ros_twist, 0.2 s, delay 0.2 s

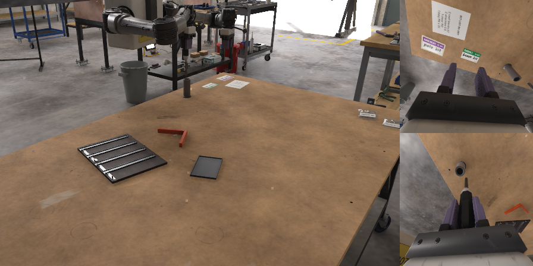R 328 -18 292, 0 0 -100, 94 -34 0, 27. L 430 291 248, 0 1 -100, 0 -100 -1, 40. Base. Camera 1260 -1708 705, -40 81 -43, 89 45 2

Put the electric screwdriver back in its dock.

right_twist: {linear: {x: -0.006, y: 0.019, z: -0.004}, angular: {x: -0.02, y: 0.02, z: 0.05}}
right_gripper: {position: 0.000}
left_twist: {linear: {x: 0.000, y: 0.000, z: 0.000}, angular: {x: 0.00, y: 0.00, z: 0.00}}
left_gripper: {position: 0.040}
cmd_vel: {linear: {x: 0.000, y: 0.000}, angular: {z: 0.00}}
